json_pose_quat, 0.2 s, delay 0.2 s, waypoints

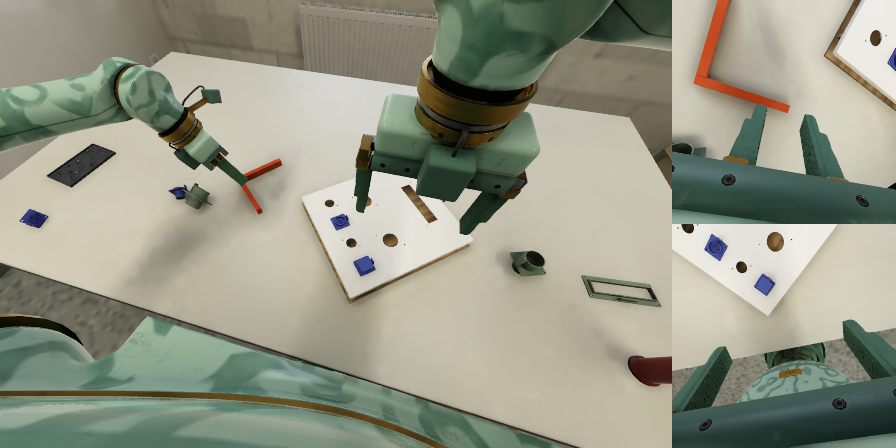R 348 -27 282, 0 0 -100, 0 -100 0, 110. L 476 327 114, 15 -36 -92, -53 -81 23, 34. Base. Head 15 58. Camera 169 18 513, 51 14 -85, 26 -97 0
{"right": {"position": [0.348, -0.027, 0.282], "rotation": [0.001, 1.000, 0.001, 0.000], "gripper": 0.110}, "left": {"position": [0.476, 0.327, 0.114], "rotation": [0.157, 0.944, -0.262, 0.123], "gripper": 0.034}, "base": [0.000, 0.000, 0.000], "head": [0.260, 1.013]}

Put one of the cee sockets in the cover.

{"left": {"position": [0.478, 0.353, 0.118], "rotation": [0.123, 0.952, -0.264, 0.093], "gripper": 0.070}, "head": [0.253, 1.013]}
